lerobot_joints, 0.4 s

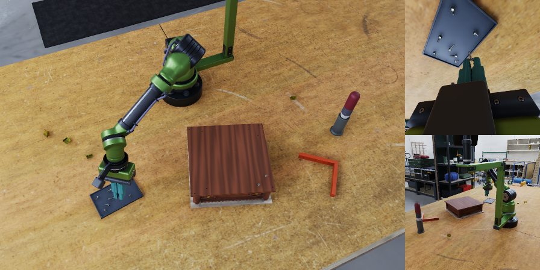R joints 9 47 -52 94 38 57 121, 376 -355 69, 21 -16 -97, 59 80 -1, 6. Camera 943 -341 1097, -53 24 -81, 41 91 1
{"j1.pos": 8.8, "j2.pos": 47.0, "j3.pos": -51.8, "j4.pos": 93.5, "j5.pos": 38.1, "j6.pos": 56.8, "j7.pos": 121.3, "grip.pos": 6}

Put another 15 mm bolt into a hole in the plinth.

{"j1.pos": 3.4, "j2.pos": 39.1, "j3.pos": -52.6, "j4.pos": 91.0, "j5.pos": 16.9, "j6.pos": 73.6, "j7.pos": 112.1, "grip.pos": 0}
